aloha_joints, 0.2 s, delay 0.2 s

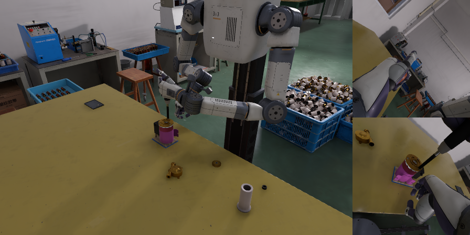R joints -10 28 -59 128 -32 -94 80, 271 -107 81, 0 0 -100, 94 -35 0, 5, tips 18 33 106, 18 61 108, 6 44 74, -10 40 66, -21 39 59. L joints 11 11 -44 100 106 -48 5, 324 -161 299, -65 -75 9, -76 65 -10, 0, tips 66 -95 80, 22 -47 81, 5 -44 79, -12 -37 74, -29 -43 74. Torso joints 811. Base. Camera 1029 655 712, -59 -63 -50, -73 69 -2
[0.183, 0.185, -0.766, 1.738, 1.854, -0.837, 0.084, 0.00, 0.066, -0.095, 0.080, 0.022, -0.047, 0.081, 0.005, -0.044, 0.079, -0.012, -0.037, 0.074, -0.029, -0.043, 0.074, -0.178, 0.489, -1.034, 2.238, -0.558, -1.638, 1.400, 0.05, 0.018, 0.033, 0.106, 0.018, 0.061, 0.108, 0.006, 0.044, 0.074, -0.010, 0.040, 0.066, -0.021, 0.039, 0.059, 0.811, 0.000, 0.000, 0.000]

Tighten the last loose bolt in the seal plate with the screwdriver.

[0.178, 0.185, -0.764, 1.731, 1.857, -0.842, 0.072, 0.00, 0.064, -0.095, 0.080, 0.022, -0.047, 0.077, 0.005, -0.045, 0.076, -0.012, -0.038, 0.070, -0.029, -0.043, 0.074, -0.178, 0.488, -1.034, 2.238, -0.557, -1.639, 1.400, 0.05, 0.017, 0.033, 0.106, 0.017, 0.061, 0.108, 0.006, 0.044, 0.074, -0.010, 0.040, 0.066, -0.021, 0.039, 0.059, 0.811, 0.000, 0.000, 0.000]
